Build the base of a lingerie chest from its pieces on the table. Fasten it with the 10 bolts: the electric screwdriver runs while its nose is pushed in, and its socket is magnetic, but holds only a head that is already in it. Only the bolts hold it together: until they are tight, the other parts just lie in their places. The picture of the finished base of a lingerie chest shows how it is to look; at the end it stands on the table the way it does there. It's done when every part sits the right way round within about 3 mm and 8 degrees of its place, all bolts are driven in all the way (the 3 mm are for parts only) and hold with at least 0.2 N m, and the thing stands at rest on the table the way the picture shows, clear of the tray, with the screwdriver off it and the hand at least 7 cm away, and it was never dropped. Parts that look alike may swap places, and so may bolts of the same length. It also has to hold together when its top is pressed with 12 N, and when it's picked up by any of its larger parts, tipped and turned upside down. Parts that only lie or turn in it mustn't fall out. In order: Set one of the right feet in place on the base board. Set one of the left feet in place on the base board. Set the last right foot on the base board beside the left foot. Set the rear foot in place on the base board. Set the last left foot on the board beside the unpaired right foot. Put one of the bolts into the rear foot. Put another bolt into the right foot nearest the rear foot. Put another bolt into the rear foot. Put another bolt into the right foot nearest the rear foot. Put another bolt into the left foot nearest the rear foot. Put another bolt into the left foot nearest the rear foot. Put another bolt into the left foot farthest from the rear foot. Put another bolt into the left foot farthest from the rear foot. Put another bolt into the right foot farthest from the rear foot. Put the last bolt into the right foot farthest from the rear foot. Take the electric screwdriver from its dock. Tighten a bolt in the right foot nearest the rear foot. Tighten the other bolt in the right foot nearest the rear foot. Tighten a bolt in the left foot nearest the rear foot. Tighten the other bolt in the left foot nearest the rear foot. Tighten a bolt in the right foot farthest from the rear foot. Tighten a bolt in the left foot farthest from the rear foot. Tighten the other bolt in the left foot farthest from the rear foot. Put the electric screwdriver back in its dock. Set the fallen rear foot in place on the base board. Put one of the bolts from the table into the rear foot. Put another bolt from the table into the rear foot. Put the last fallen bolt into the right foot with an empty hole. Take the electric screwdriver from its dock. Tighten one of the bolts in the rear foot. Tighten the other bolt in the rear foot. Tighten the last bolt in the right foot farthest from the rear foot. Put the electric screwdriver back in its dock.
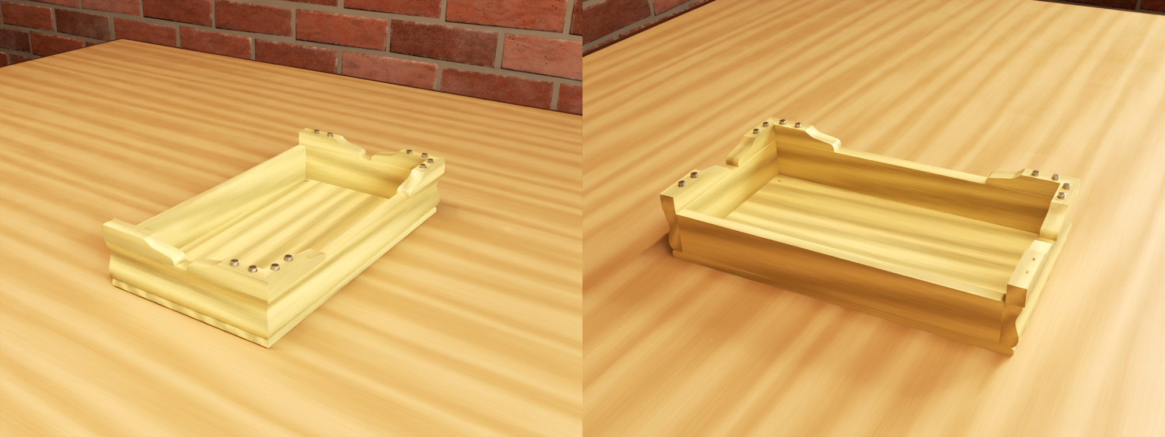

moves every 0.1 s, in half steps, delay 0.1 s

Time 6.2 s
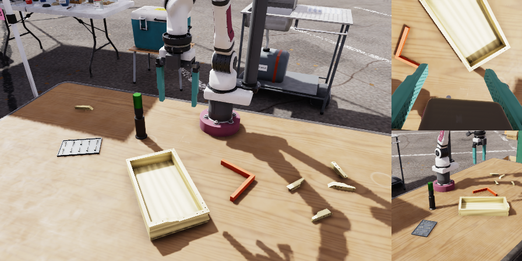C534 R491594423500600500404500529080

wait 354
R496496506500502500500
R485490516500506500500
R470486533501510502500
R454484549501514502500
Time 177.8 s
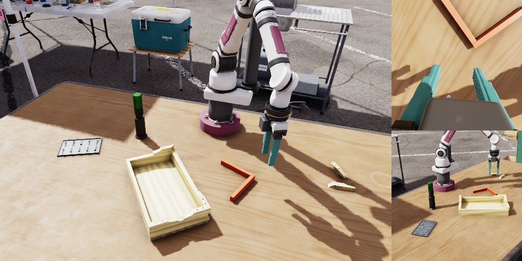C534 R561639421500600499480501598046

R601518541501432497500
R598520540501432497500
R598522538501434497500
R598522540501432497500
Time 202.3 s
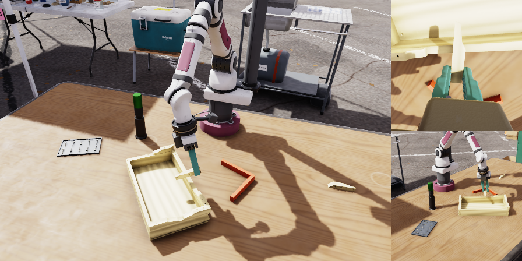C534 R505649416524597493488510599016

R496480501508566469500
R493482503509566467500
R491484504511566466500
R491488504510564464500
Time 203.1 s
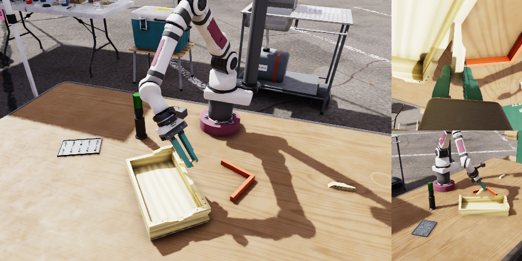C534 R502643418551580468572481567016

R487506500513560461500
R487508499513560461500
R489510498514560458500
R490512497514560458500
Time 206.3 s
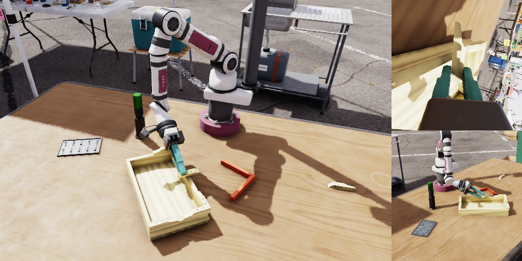C534 R496653417534548419519412456016

R496508495
R497508497
R499508498
R500506500500502500526
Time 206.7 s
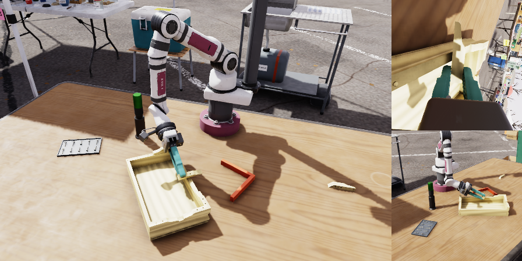C534 R495655416534548419518412456016

hold
R500502500
hold
hold
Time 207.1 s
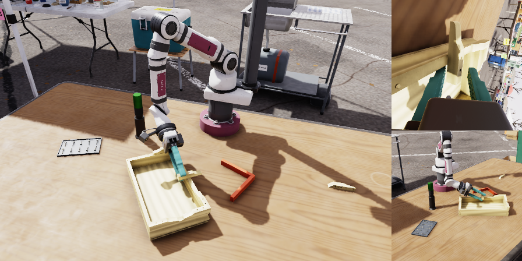C534 R495656416534547419517412456038

hold
hold
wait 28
R498498505
R494494513500498500500
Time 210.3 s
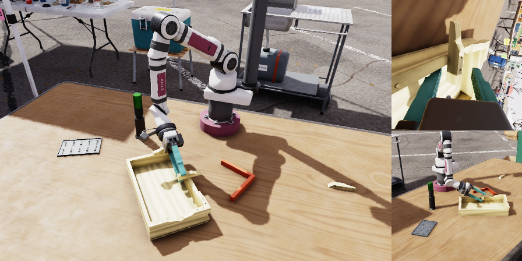C534 R495655416534548419518412456042

R494488517500496506500
R494486517500492517500
R497486514499484530500
R502486510498476541494
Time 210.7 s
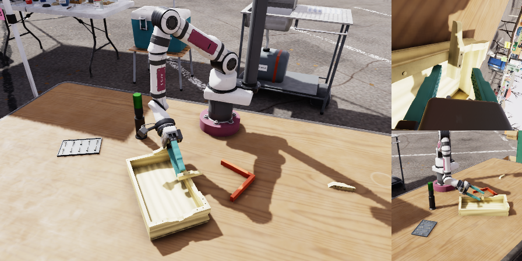C534 R494653420533550420526414457042

R506488504500468551500
R506490500500464558500
R507492497499458560500
R507492497500456558500
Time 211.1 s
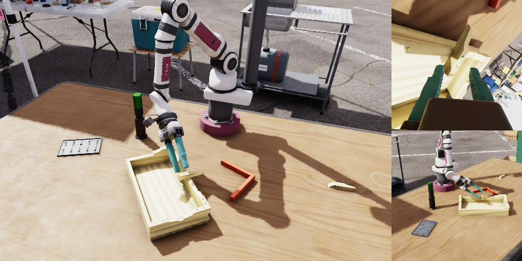C534 R494651420530562427565431468036

R506492500501454555500
R506492500501450555500
R506494500503448554500
R506494498504448552500
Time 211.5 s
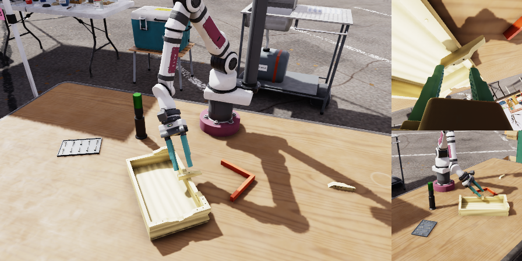C534 R495649420526574438593464495036

R504494500505446547500
R504494500504444545500
R506494500506442545500
R506494500507440542500
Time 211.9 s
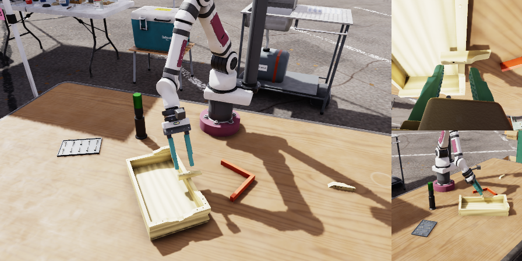C534 R496648420520584450595496532036

R504496500508438540500
R503496501510438537500
R504496500511436534500
R504496500512436532500
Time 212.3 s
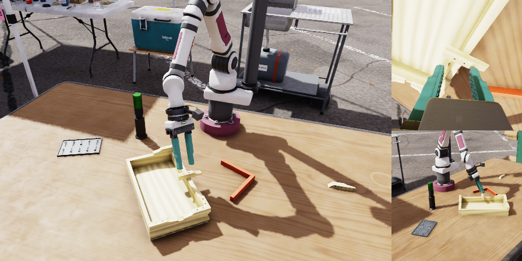C534 R497647420515592463569517570036

R504496500513434529500
R503496501514434527500
R503496501515432524500
R504496500517432522500
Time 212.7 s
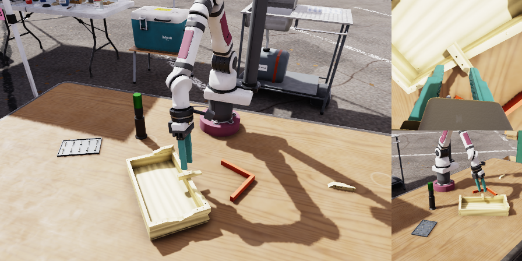C534 R497646419509597478526519595036

R504498500518434519500
R502500499517436517500
R502504499515446511500
R502508499511458507500
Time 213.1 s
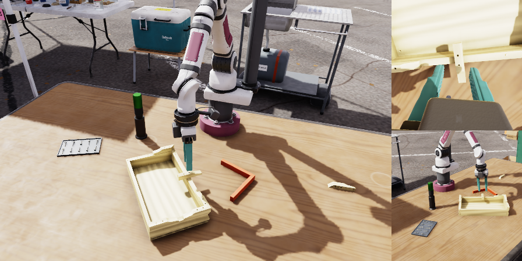C534 R498645419503600493478507597036

R500510500508474504500
R500512500503488503500
R500508500501496502500
hold
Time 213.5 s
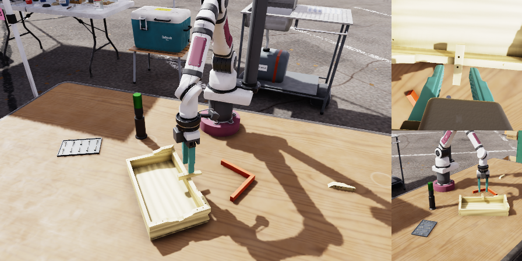C534 R499648419501600498462502593036

hold
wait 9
R500502500
R501510502
R501518504
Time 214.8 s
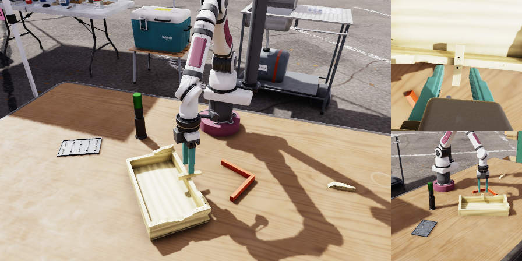C534 R498648419501600498462502592036

R501526504502500499500
R501528504
R501528502
R501524502
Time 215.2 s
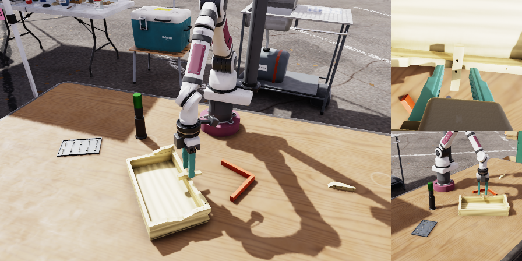C534 R499653420501600499462501592036

R500518500
R500510500
hold
hold
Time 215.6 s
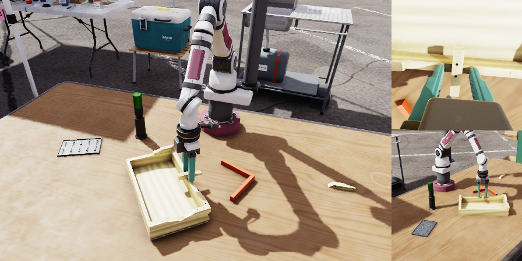C534 R499656420501600499462501592036

R500500500500500500464
hold
hold
hold
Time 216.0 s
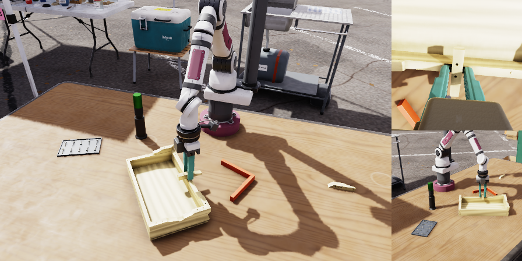C534 R499656420501600499462501592014

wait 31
R500498500
R497490503
R489480506
R473472512
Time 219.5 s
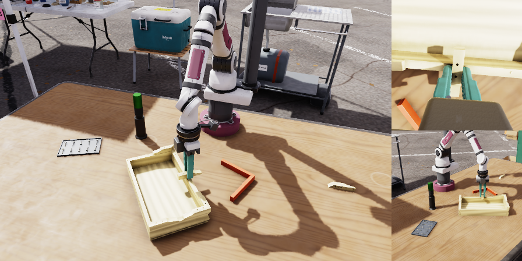C534 R499656420501600499462501592013

R456466519500500500500
R440466527
R425472534
R417480540501500502500
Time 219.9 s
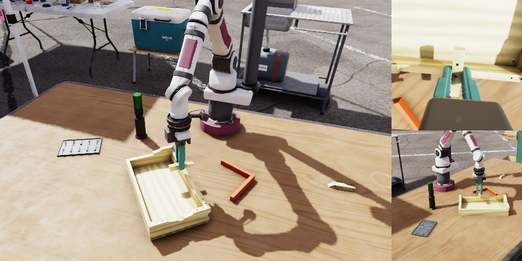C534 R490649424502600498462502592013

R415488541
R413498541
R411506542
R414516539501500504500
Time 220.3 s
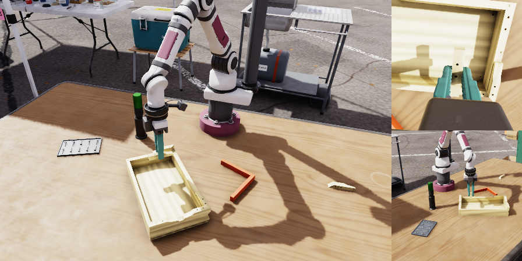C534 R473646432502600498462502592013

R423526535
R440530527
R454528519
R473524512
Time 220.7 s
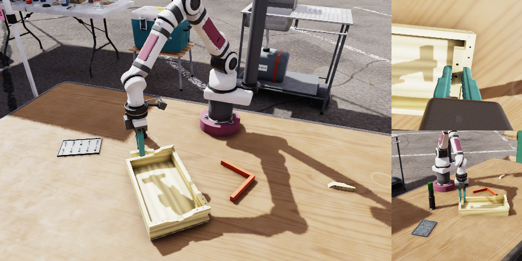C534 R458651439501600499462502592013

R487516505
R496508501
hold
hold
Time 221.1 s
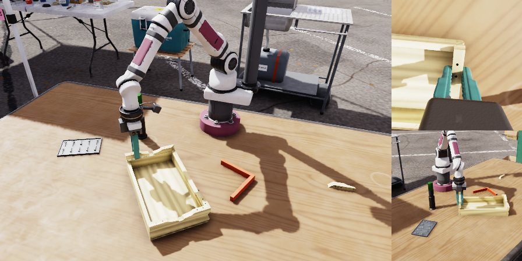C534 R454654441500600499462501592013

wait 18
R500502500
R500506500
R500508500
R500508500
